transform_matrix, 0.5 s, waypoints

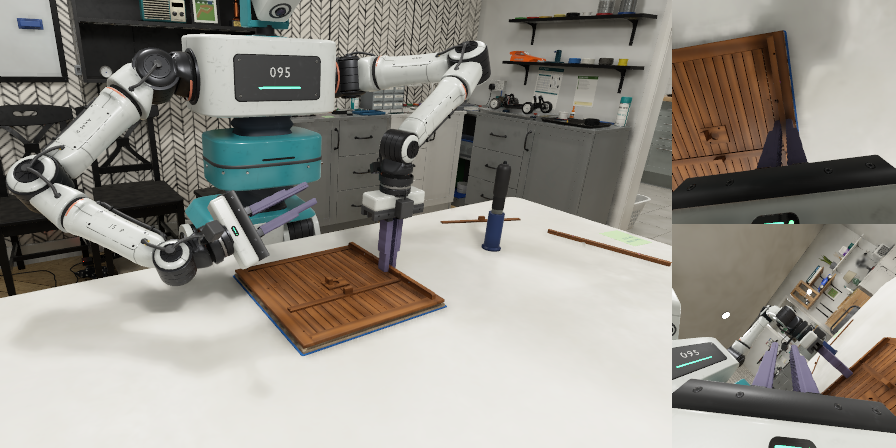R 375 -53 204, -5 95 31, 50 29 -81, 23. L 395 139 30, -2 -1 -100, -2 100 -1, 8. Base. Camera 1107 -431 457, -80 49 -35, 51 86 3
right matrix: 0.864 0.500 -0.051 0.375 -0.113 0.293 0.949 -0.053 0.490 -0.815 0.310 0.204; gripper: 0.023
left matrix: -1.000 -0.019 -0.025 0.395 -0.019 1.000 -0.006 0.139 0.025 -0.005 -1.000 0.030; gripper: 0.008
base: 0.000 0.000 0.000

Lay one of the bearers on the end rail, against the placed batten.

right matrix: 0.864 0.501 -0.052 0.375 -0.114 0.294 0.949 -0.054 0.491 -0.814 0.311 0.204
left matrix: -1.000 -0.019 -0.024 0.396 -0.019 1.000 -0.006 0.138 0.024 -0.006 -1.000 0.027; gripper: 0.021
